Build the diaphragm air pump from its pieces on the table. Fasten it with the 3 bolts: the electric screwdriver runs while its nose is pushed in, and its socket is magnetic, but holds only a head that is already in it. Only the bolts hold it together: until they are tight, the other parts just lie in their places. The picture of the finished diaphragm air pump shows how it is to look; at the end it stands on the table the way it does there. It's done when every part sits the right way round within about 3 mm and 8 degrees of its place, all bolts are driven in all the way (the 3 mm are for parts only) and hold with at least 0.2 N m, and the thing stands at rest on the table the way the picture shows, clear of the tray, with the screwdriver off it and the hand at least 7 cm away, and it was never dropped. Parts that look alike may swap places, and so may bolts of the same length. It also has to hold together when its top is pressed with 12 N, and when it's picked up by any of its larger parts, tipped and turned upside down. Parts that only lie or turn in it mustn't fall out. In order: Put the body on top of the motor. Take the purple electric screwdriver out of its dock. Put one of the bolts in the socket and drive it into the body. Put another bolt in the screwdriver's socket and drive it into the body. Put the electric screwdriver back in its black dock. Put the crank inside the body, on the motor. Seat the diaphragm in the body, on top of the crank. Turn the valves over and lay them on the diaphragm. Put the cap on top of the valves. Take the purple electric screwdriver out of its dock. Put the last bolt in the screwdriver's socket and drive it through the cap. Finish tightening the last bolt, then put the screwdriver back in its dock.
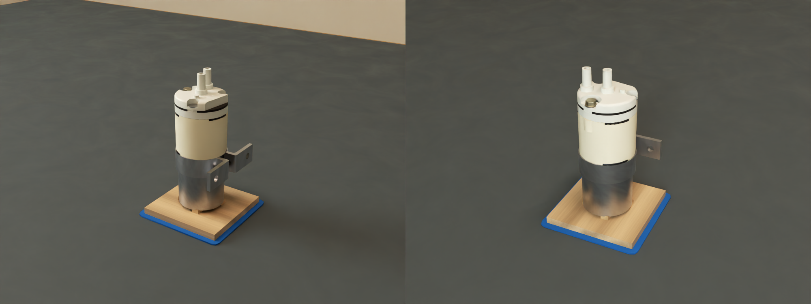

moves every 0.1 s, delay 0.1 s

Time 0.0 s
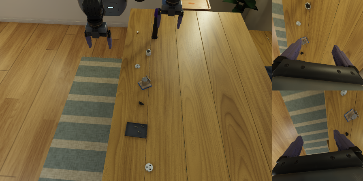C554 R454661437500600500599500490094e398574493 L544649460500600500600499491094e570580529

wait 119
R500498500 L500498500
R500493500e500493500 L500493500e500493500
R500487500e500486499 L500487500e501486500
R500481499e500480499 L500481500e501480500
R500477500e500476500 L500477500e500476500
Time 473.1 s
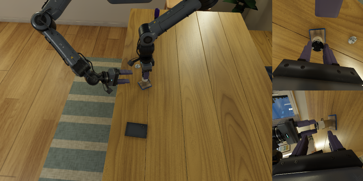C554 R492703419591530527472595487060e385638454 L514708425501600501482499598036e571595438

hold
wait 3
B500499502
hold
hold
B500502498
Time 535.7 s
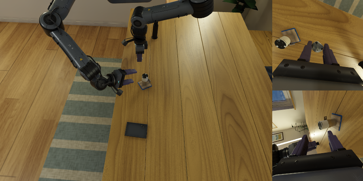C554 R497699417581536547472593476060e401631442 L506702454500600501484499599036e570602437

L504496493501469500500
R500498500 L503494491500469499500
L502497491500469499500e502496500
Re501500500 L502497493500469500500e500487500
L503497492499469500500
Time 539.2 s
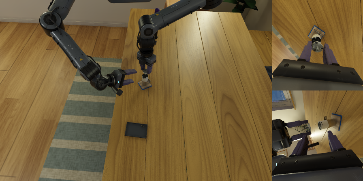C554 R497699417581536547472593476060e401631442 L515699425503600500576497435036e577595439

L499511500
L500504500500500500500
hold
hold
hold
hold
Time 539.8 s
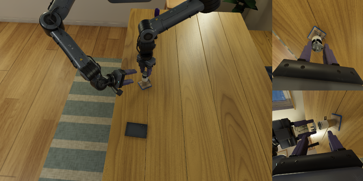C554 R497699417581536547472593476060e401631442 L514703425503600499576497435036e576599438

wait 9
L499504500
L498507501500500501500
L499506501
L500502500
hold
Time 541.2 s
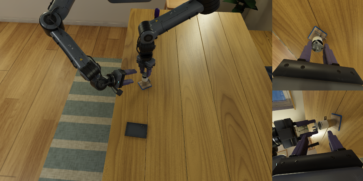C554 R497699417581536547472593476060e401631442 L514705426502600499576498435036e576601438

hold
Le503507501
Re500500500
hold
hold
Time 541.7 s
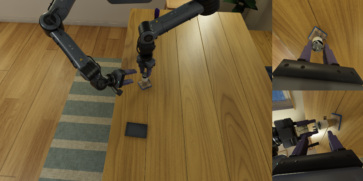C554 R497699417581536547472593476060e400632442 L514705426502600499576498435036e576602439

hold
hold
hold
hold
hold
hold
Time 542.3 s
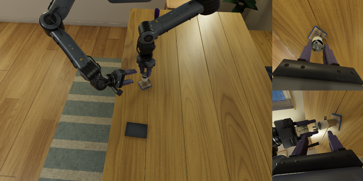C554 R497699417581536547472593476060e401631442 L514705426502600499576498435036e576601438

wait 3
L500501500
R500503500 L500504500e501507500
R500507500e500507500 L500507500
R500507500 L500506500
hold
R500499499
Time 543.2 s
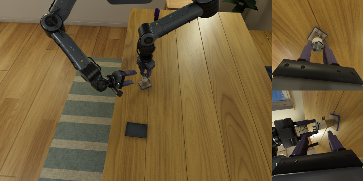C554 R497701417581536547472593476060e401633442 L514707426502600499576498435036e576605439

hold
hold
hold
hold
R500501500 L500501500
R500502500 L500503500
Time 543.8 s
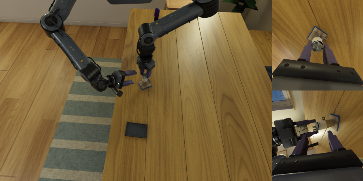C554 R497701417581536547472593476060e401633442 L514707425502600499576498435036e576605439

R500502500
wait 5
L500500500500500500508
hold
hold
hold
hold
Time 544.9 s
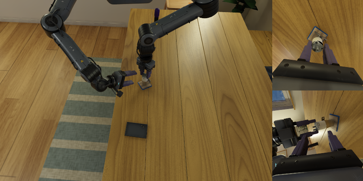C554 R497702417581536547472593476060e402633442 L514708425502600499576498435040e576605439

hold
L500497500
L500491500
L500487500
L500486500
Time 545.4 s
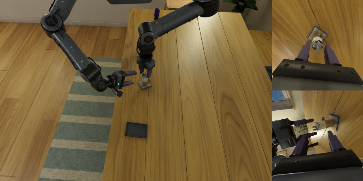C554 R497702417581536547472593476060e402633442 L514705425502600499576498435044e577604439

L500486500
L500486500
L500489500
hold
L500499500
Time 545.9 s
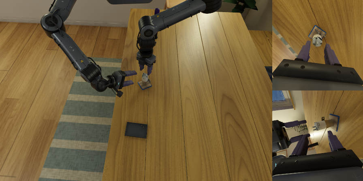C554 R497702417581536547472593476060e402633442 L514699425502600499576498435044e578600439

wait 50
L500500500500500500504
L500500500500504500500
L500501500500508500500
L500502500500513500500
L500502500501517500500
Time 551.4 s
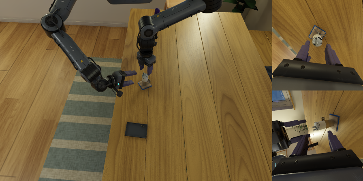C554 R497702417581536547472593476060e402633442 L514699426502600499570498428048e578600439

L500502500501518500500
L499502500500518501500
L499502500500518501500
L500502500500517500500
L500503500500517500500
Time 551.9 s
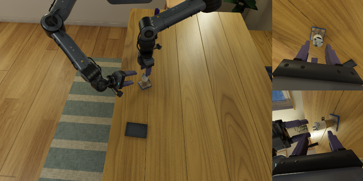C554 R497702417581536547472593476060e402633442 L514700425501600499541499409048e578599439

L500503500500518500500
L500502499501518500500
L500501499501517500500
L500502500500517501500
L500502500500518501500
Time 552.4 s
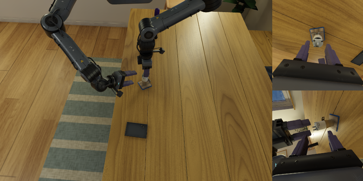C554 R497702417581536547472593476060e402633442 L514701425501600500509500400048e577598439

L500502499500518500500
L499503499500517500500
L500505500500515500500
L500507500500512500500
L500511500500507500500
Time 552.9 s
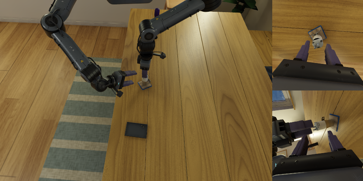C554 R497702417581536547472593476060e402633442 L514703425500600500477500403048e576598439

L500514500
L500514501
L500513500
L500510500
L500506500
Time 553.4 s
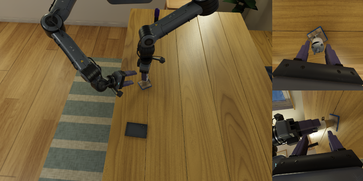C554 R497702417581536547472593476060e402633442 L514710425500600500473500404048e574602438

L500503500
hold
hold
hold
L500500500500500500497
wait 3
